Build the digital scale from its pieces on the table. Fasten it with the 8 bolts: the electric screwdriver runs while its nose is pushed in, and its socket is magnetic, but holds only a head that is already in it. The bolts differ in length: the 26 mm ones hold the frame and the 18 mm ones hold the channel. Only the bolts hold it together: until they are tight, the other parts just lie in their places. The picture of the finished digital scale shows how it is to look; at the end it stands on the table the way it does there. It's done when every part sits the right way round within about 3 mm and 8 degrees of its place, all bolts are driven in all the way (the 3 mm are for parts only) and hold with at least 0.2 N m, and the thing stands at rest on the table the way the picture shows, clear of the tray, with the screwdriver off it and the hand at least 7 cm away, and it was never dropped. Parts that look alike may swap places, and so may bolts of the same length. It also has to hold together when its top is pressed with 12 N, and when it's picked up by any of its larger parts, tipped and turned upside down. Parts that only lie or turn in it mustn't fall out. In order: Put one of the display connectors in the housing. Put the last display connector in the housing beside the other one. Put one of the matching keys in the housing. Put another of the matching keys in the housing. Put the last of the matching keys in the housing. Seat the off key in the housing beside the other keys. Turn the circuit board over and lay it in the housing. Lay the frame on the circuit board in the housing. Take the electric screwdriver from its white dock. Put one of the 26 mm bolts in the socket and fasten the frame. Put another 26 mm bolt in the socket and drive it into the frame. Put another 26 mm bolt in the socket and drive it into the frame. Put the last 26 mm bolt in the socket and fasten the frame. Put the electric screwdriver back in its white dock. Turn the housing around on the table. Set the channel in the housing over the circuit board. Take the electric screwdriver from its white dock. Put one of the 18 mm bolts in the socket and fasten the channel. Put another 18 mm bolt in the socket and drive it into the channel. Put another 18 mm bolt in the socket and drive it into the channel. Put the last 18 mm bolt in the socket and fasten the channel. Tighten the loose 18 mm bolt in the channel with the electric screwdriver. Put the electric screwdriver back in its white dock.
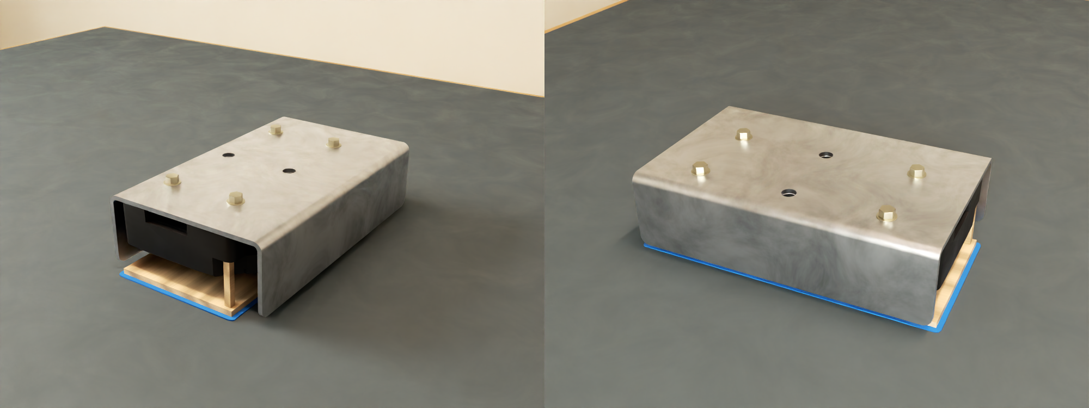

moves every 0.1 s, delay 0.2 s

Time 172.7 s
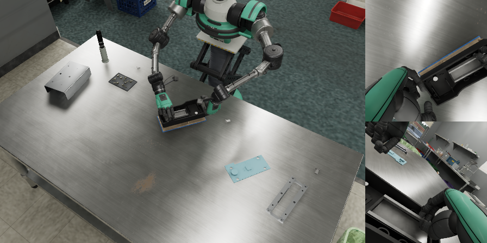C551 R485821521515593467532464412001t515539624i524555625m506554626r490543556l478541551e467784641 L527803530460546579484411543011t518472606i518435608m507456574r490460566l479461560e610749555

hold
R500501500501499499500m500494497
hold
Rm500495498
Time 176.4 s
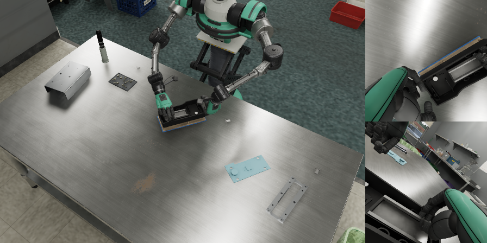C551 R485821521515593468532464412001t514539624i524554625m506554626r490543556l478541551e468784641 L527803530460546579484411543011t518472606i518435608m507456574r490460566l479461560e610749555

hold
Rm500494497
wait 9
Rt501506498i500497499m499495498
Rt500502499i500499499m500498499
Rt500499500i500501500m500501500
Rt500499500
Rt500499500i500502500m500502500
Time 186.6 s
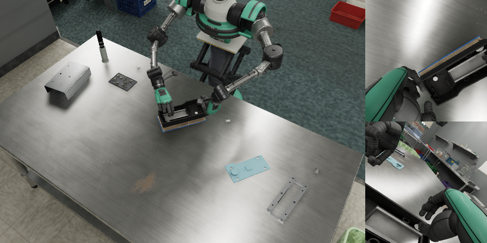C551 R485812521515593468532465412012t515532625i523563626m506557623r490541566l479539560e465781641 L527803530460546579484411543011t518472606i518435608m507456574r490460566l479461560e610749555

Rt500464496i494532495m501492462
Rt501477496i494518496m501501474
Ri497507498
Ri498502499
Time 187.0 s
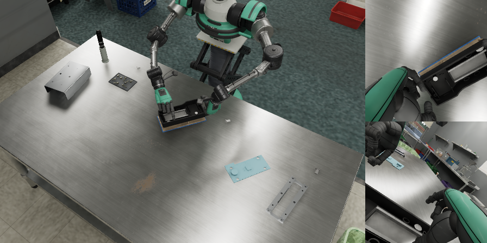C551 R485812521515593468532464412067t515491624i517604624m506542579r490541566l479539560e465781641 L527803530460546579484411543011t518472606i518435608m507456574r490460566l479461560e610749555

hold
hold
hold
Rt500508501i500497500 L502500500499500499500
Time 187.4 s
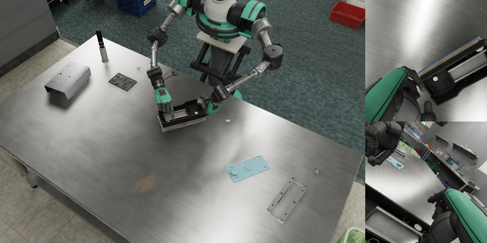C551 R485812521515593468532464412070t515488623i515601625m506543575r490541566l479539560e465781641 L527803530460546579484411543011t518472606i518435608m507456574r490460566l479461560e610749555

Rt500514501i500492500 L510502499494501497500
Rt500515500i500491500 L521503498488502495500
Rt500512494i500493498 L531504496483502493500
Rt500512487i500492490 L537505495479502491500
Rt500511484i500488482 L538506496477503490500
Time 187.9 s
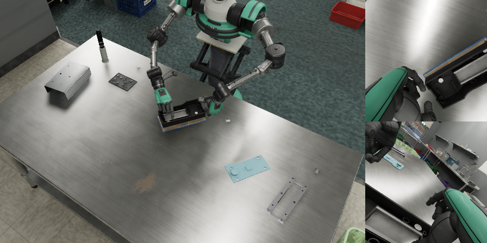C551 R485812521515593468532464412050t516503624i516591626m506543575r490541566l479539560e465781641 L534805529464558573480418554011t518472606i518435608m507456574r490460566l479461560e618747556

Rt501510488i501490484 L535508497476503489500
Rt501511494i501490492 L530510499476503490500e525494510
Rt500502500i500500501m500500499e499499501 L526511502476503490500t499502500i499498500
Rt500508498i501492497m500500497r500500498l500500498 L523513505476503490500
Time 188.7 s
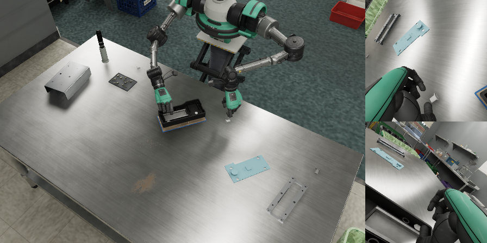C551 R485812521515593468532465412008t517530604i518564603m506543572r490541563l479539557e465781641 L560816527492598517470482594014t517474606i517432608m507456574r490460566l479461560e638745565

Rt499485505i497513507r500500502l500500502 L504519501494501498500
Rr500501503l500500503 L501511500498500499500
Ri499504501m500500502r500500502
Rt500499501
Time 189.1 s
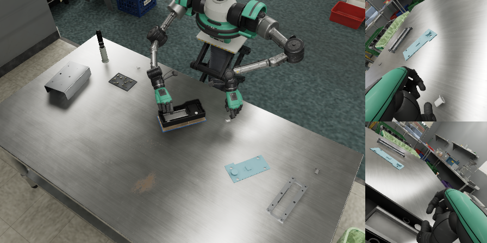C551 R485812521515593468532465412014t517526605i517568607m506543573r490541564l479539558e465781641 L564824528499600500471500596014t517474606i517432608m507456574r490460566l479461560e637747564

hold
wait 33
L501503501
L501510501500498500500
L501517501500496501500
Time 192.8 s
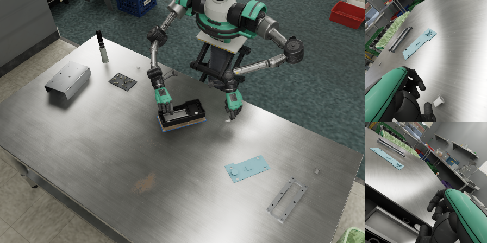C551 R485812521515593468532464412018t517524607i517570607m506543574r490540566l479539559e465781641 L564824527499600499471500596014t517474606i517432608m507456574r490460566l479461560e637748564

L500520501500496501500
L501521501500497500500
L501518501500498500500
L500513501
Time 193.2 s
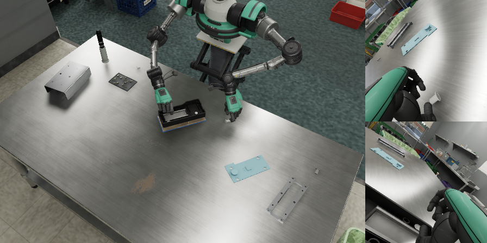C551 R485812521515593468532465412018t517524607i517570607m506543574r490540566l479539559e465781641 L564832528498600500467500594014t517474606i517432608m507456574r490460566l479461560e634750563

hold
L500501500
hold
hold
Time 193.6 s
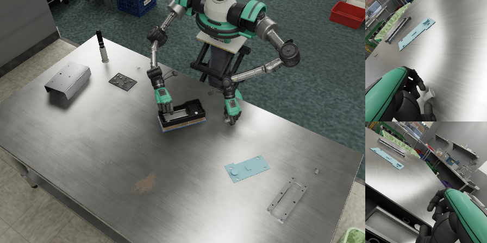C551 R485812521515593468532465412018t517524607i517570607m506543574r490540566l479539559e465781641 L564837528498600500465500594014t517474606i517432608m507456574r490460566l479461560e633751562

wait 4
L500500500
L500501500
L500502500
L500503500
L500503500
L500503501
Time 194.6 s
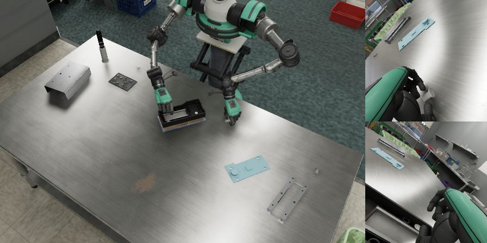C551 R485812521515593468532465412018t517524607i517570607m506543574r490540566l479539559e465781641 L564838528498600500465500594014t517474606i517432608m507456574r490460566l479461560e633752562

L500503501
L500499500
L500499500
hold
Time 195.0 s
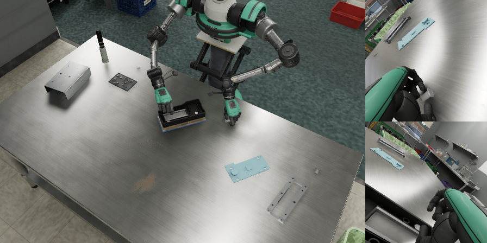C551 R485812521515593468532464412018t517524607i517570607m506543574r490540566l479539559e465781641 L564838528498600499465500594014t517474606i517432607m507456574r490460566l479461560e633752562

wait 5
L500500501t500495500i500505500
hold
hold
Lt500502500i500501500
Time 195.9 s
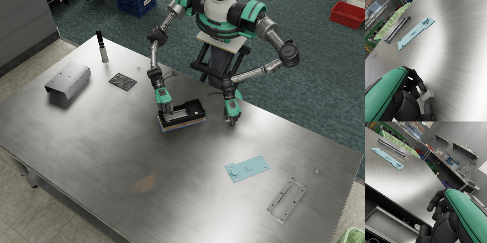C551 R485812521515593468532464412018t517524607i517570607m506543574r490540566l479539559e465781641 L564838528498600500465500594011t517471606i517435607m507456574r490460566l479461560e633752562

Lt500500499i500502499m500500498r500499498l500500498
Lt501499499m500500497r500500497
L500500500i501502499m500500497r500500497l500500497
Lt500498500i500502500m500500497r500500497
L500500500t500499500i500502500m500500497r500500497l500500498
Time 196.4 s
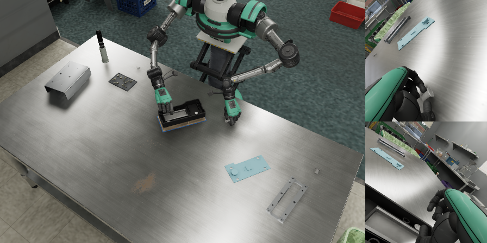C551 R485812521515593468532465412018t517524607i517570607m506543574r490540566l479539559e465781641 L564838528498600500465500594007t518469605i518438607m507456572r490460564l479461558e633752562

Lt500499500i500502500m500500497l500499498
Lt500498500i500502500m500500497r500499498l500499498
Li500502500
Lt500498500i500502500r500499499
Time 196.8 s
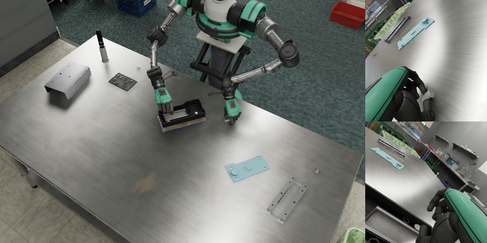C551 R485812521515593468532464412018t517524607i517570607m506543574r490540566l479539559e465781641 L564838528498600500465500594004t518468605i518440607m507456568r490460561l479460555e633752562

L500501500i500502500
Lt500498499
Li500502499r499499499
L500500501i500503499
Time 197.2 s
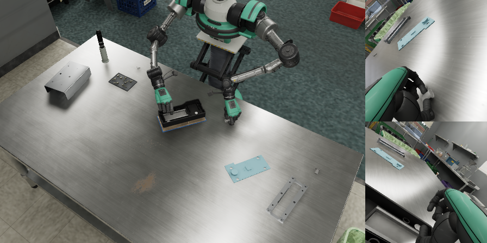C551 R485812521515593468532464412018t517524607i517570607m506543574r490540566l479539559e465781641 L564838528498600499465500594002t518466606i518441607m507456566r490459560l479460554e633752562

Lt500498500
L500501500
hold
hold
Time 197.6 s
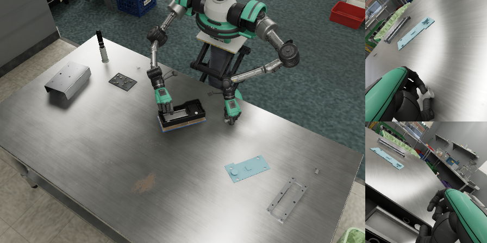C551 R485812521515593468532465412018t517524607i517570607m506543574r490540566l479539559e465781641 L564838528498600500465500594002t517466606i518442607m507456566r490458559l478459554e633752562

hold
hold
Le516544516
hold
Li500502500
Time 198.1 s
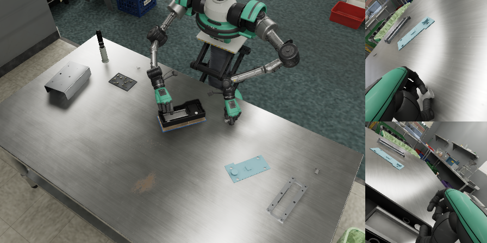C551 R485812521515593468532464412018t517524607i517570607m506543574r490540566l479539559e465781641 L563838528498600499466500594002t517466606i518442607m507456566r490458559l478459554e634756563

L505501498499499499500
hold
hold
hold
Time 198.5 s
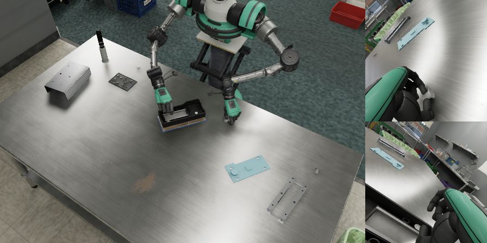C551 R485812521515593468532464412018t517524607i517570607m506543574r490540566l479539559e465781641 L564838528498600499465500594002t518466606i518442607m507456566r490458559l478459554e636763566

hold
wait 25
R500499500 L501500500
R498493501502502498500 L500493500
R496484502504504495500 L499485500
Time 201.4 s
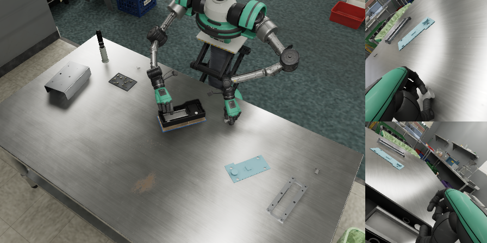C551 R485812521515593468532464412018t517524607i517570607m506543574r490540566l479539559e465781641 L564838528499600499465500594002t517466606i518442607m507456566r490458559l478459554e637763566

R493475503506507492500 L496479501501501502500t501497499i501503499
R490469504508509490500 L492477501501502503500
R489465505509510489500 L481476503502504506500t501496498
R488463505510510488500 L470475505504507509500i500502499
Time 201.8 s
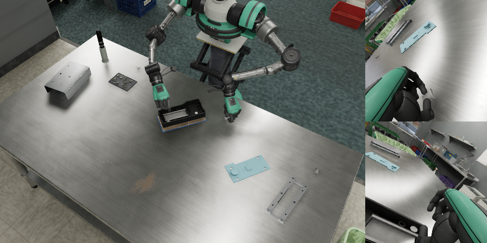C551 R482802522523594474519470407018t517524607i517570607m506543574r490540566l479539559e463777640 L562830528496600500467499594002t518466606i519443607m507456566r490458559l478459554e638761566

R487464505511511487500 L464474506505508511500
R488466506511511487500 L462473507506509512500
R490470508511511487500 L461474507506509513500
R491473510511511487500 L461475507506509513500e490495494
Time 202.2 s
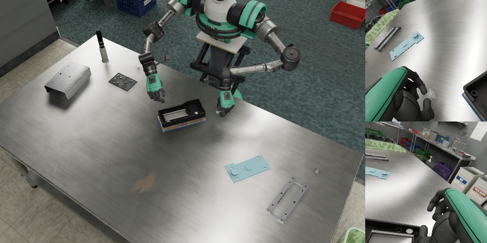C551 R478787525537592484499484401018t517524607i517570607m506543574r490540566l479539559e460769638 L547819531481598508479488597001t518466606i519442607m507456566r490458559l478459554e635760564

R492476511511511487500 L460475507507509513500
R492479510511511487500 L459474507507509512500
R493483511511511487500e495488502 L459475507507509512500
R495486512511511487500 L459475507508509512500
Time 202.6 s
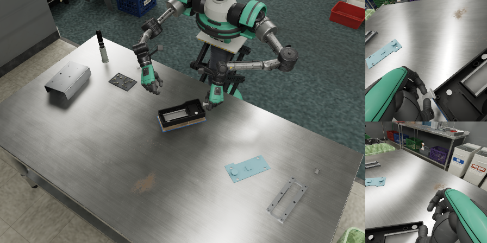C551 R474776530553584491480502402018t517524607i517570607m506543574r490540566l479539559e458763638 L528807534465591521495476597001t518466606i519442607m507456566r490458559l478459554e629758561

R495489513511511487500 L459475507508509512500
R496491513511511487500 L460476506508509511500
R497494513511511487500 L460476504509509511500
R500498513511511487500 L460475503509509511500
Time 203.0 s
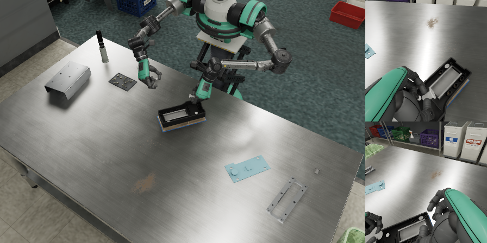C551 R473770535567574494466524409018t517524607i517570607m506543574r490540566l479539559e456761640 L510796537455581537514465593001t518466606i519442607m507456566r490458559l478459554e620759558

R509506511509509489500 L461475504509509510500e471499495
R517512507506506492500 L462477506509508509500
R517513503504503496500 L470482505507506508500
R512510500 L480488503505504505500
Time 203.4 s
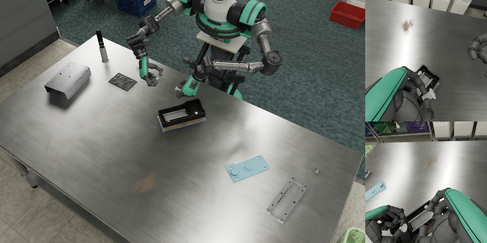C551 R477772540578563493459541419018t517524607i517570607m506543574r490540566l479539559e455764642 L492785540450567554532456584001t518466606i519442607m507456566r490458559l478459554e606759556

R507505499500500500500 L491494501502502503500
R503501500
hold
L500499500
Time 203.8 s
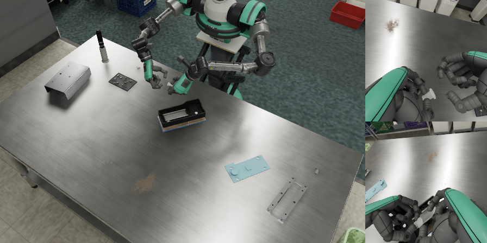C551 R480775540578562493459543420018t517524607i517570607m506543574r490540566l479539559e455766643 L487782541449562559538454581001t518466606i519442607m507456566r490458559l478459554e602760556

hold
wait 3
B500503500
Li500502500 B500511500
B500524500
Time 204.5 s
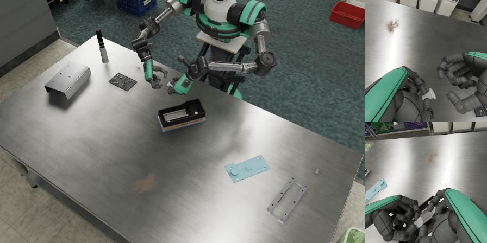C551 R480775540578562493459543420018t517524607i517570607m506543574r490540566l479539559e456766642 L487782541449562559537455581001t518466606i519442607m507456566r490458559l478459554e602760555

B500537501
L505500497 B500546501
B500551501
B500553501
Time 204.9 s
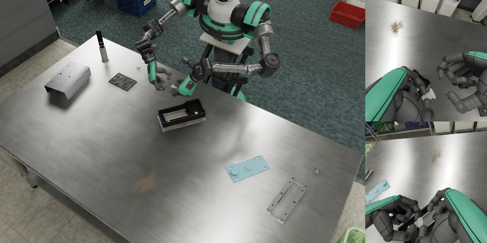C551 R490775533578562493459543419018t517524607i517570607m506543574r490540566l479539559e468766634 L497782534449563559537455581001t518466606i518442608m507456566r490458559l478459554e614760547

B500551500
B500546500
B500537501
B500525501
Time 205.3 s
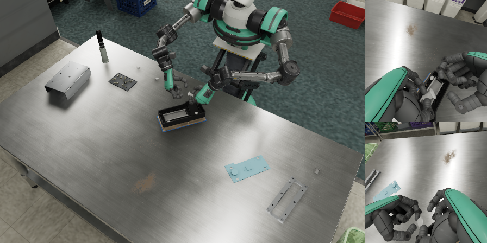C551 R510775520578562493459543419018t517524607i517570607m506543574r490540566l479539559e486766622 L516782521448562559537455581001t518466606i518442608m507456566r490458559l478459554e633760535

B499511500
hold
hold
hold
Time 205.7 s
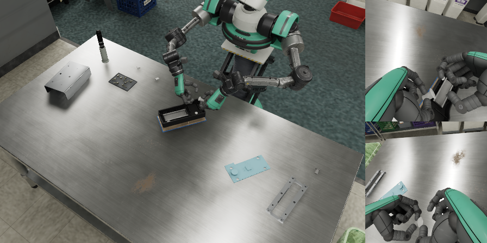C551 R518775515578562494459543419018t517524607i517570607m506543574r490540566l479539559e492766618 L524782516448562559537455581001t518466606i518442608m507456566r490458559l478459554e639760532

hold
hold
hold
hold
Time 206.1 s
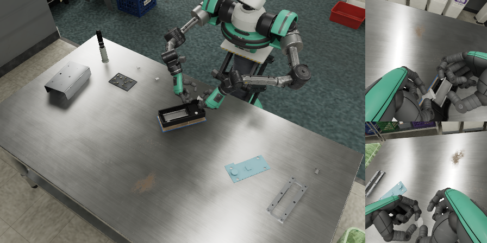C551 R517775515578562494459543419018t517524607i517570607m506543574r490540566l479539559e492766618 L524782516448562559537455581001t518466606i518442608m507456566r490458559l478459554e639760532

Li501503498
hold
hold
Li500502499
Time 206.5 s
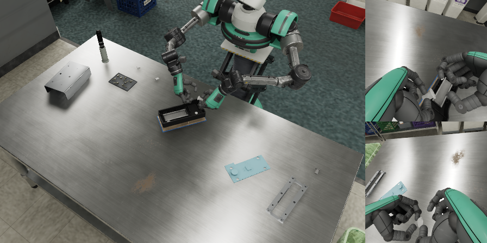C551 R517775516578562493459543419018t517524607i517570607m506543574r490540566l479539559e492766618 L523782516448562559537455581001t518466606i519442607m507456566r490458559l478459554e638760532

hold
Li500502500
hold
hold
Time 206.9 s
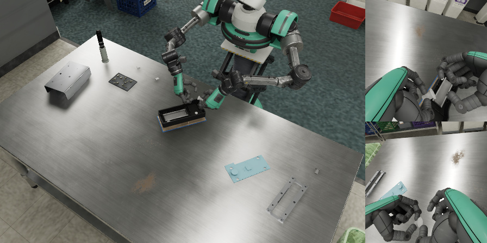C551 R517775516578562493459543419018t517524607i517570607m506543574r490540566l479539559e492766618 L524782516448562559537455581001t518466606i519443607m507456566r490458559l478459554e639760532

hold
hold
hold
hold
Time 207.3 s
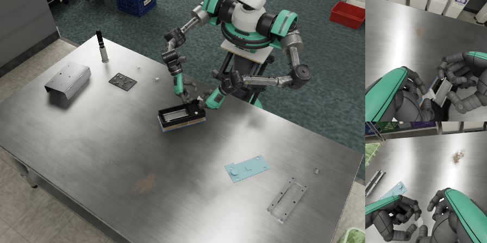C551 R517775516578562493459543419018t517524607i517570607m506543574r490540566l479539559e492766618 L524782516448562559537455581001t518466606i518442608m507456566r490458559l478459554e639760532

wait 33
R501500501498499500500
R502502501494498498500
R504504501491497497500
R505506502489496497500
R506506502488496497500
R507506501491497497500
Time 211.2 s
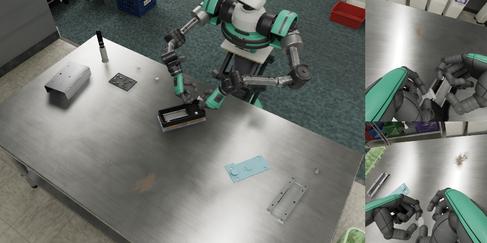C551 R518776516580559490463536414018t517524607i517570607m506543574r490540566l479539559e491772622 L524782516448562559537455581001t518466606i518442608m507456566r490458559l478459554e639760532

R508506500495498498500 Lt501497499
R509505499
R507504498
Lt501496498i501503498
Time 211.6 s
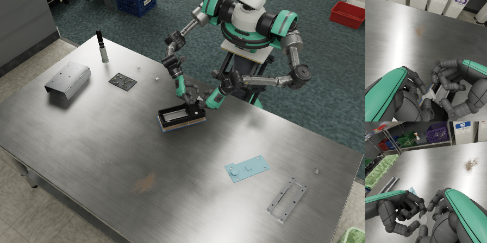C551 R521779516583555487468527409018t517524607i517570607m506543574r490540566l479539559e492777624 L524782516448562559537455581001t518466606i519442608m507456566r490458559l478459554e639760532

Li500503499
hold
hold
hold
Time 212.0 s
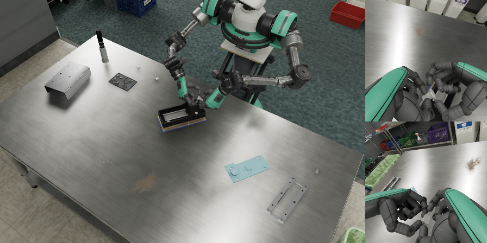C551 R523779515583555487468527409018t517524607i517570607m506543574r490540566l479539559e492777624 L524782516448562559537455581001t518466607i518443607m507456566r490458559l478459554e639760532

hold
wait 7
Lt500496498
hold
hold
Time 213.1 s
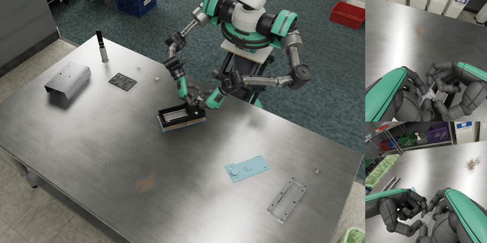C551 R523779515583555487468527409018t517524607i517570607m506543574r490540566l479539559e492777624 L524782516448562559537455581001t518466607i518443608m507456566r490458559l478459554e639760532

hold
Lt501496498
hold
hold
hold
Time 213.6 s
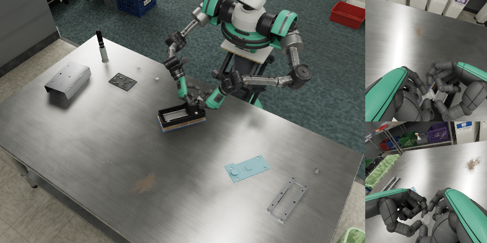C551 R523779515583555487468527409018t517524607i517570607m506543574r490540566l479539559e492777624 L524782516448562559537455581001t518466607i518443608m507456566r490458559l478459554e639760532

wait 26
R500500501
R500500502t500502500i500498500
R500500502t500501500i500499500
R500500501t500503499i500498499m500500498r500500498l500500499
Rm500500497r500500497l500500497
